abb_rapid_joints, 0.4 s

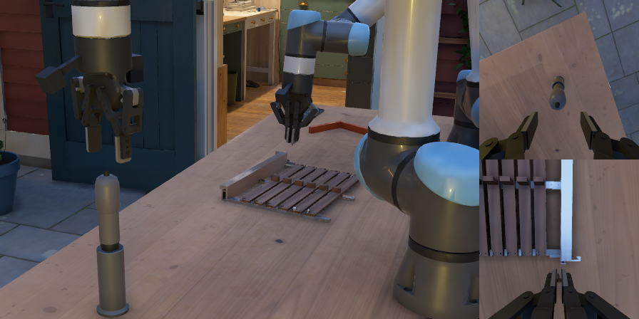R joints 16 10 122 136 86 114, 480 -139 84, 4 10 -99, 99 -14 3, 6. L joints -42 1 103 104 90 25, 511 643 256, -1 0 -100, 92 -39 -1, 63. Camera 13 1418 513, 35 -89 -29, -93 -37 1
T_ROB_R: MoveAbsJ [16.3,10.3,122.0,136.1,85.9,114.2], vmax, fine, tool0;
T_ROB_R: g_MoveTo 5.9;
T_ROB_L: MoveAbsJ [-41.8,0.8,102.7,103.6,89.9,25.1], vmax, fine, tool0;
T_ROB_L: g_MoveTo 62.6;

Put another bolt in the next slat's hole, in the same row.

T_ROB_R: MoveAbsJ [32.0,18.4,109.1,125.7,95.4,129.8], vmax, fine, tool0;
T_ROB_R: g_MoveTo 0.1;
T_ROB_L: MoveAbsJ [-41.9,0.8,102.7,103.6,89.8,25.1], vmax, fine, tool0;
